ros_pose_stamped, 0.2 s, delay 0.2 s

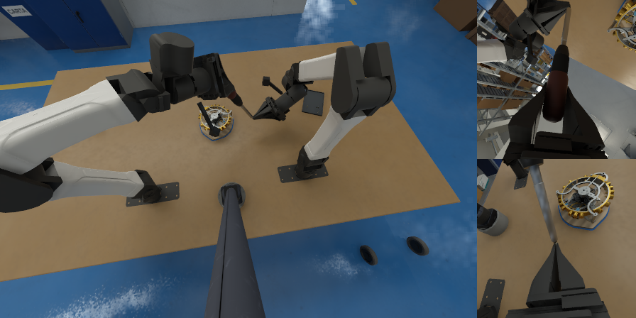R 281 -135 103, -17 76 -63, 98 15 -9, 1. L 279 -34 258, 65 -66 -39, 50 75 -43, 34. Camera -103 -9 621, 38 -6 -92, -15 -99 0
right_pose: {position: {x: 0.2810, y: -0.1353, z: 0.1033}, orientation: {x: -0.602, y: -0.672, z: -0.248, w: 0.351}}
right_gripper: {position: 0.0014}
left_pose: {position: {x: 0.2786, y: -0.0338, z: 0.2579}, orientation: {x: 0.125, y: 0.823, z: -0.331, w: 0.445}}
left_gripper: {position: 0.0344}

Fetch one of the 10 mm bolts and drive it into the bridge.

right_pose: {position: {x: 0.2801, y: -0.1340, z: 0.1026}, orientation: {x: -0.601, y: -0.673, z: -0.249, w: 0.352}}
right_gripper: {position: 0.0000}
left_pose: {position: {x: 0.2786, y: -0.0332, z: 0.2571}, orientation: {x: 0.125, y: 0.824, z: -0.330, w: 0.444}}
left_gripper: {position: 0.0244}
